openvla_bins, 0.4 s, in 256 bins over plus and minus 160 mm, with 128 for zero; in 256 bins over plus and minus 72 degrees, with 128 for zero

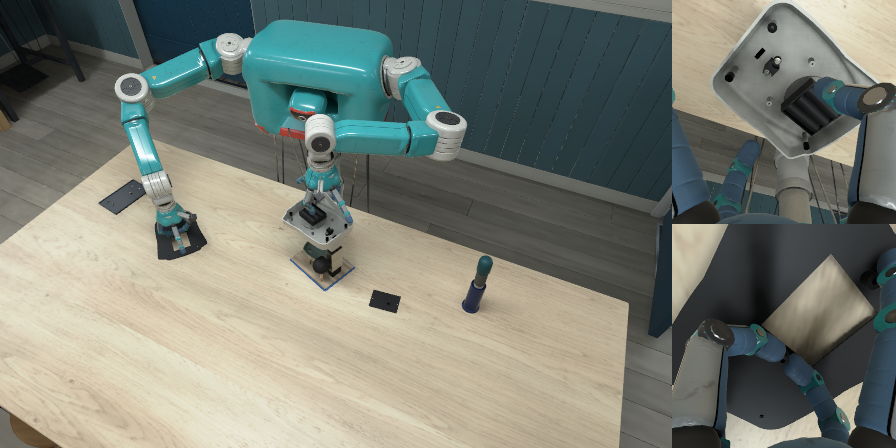R -507 31 1426, 2 67 74, -91 32 -27, 4, tips 0 -8 110, 80 0 120, 0 9 110, -84 0 117. L -32 -54 1139, 1 67 74, -73 51 -45, 60, tips 0 37 123, 96 0 108, 0 -37 123, -96 0 108. Base. Camera 1079, -1 -67 -74

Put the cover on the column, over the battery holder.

129 112 109 128 131 130 0 128 128 128 127 128 128 128 128 128 128 128 128 115 106 123 137 120 167 82 128 120 126 127 128 129 128 136 126 129 128 129 128 128 128
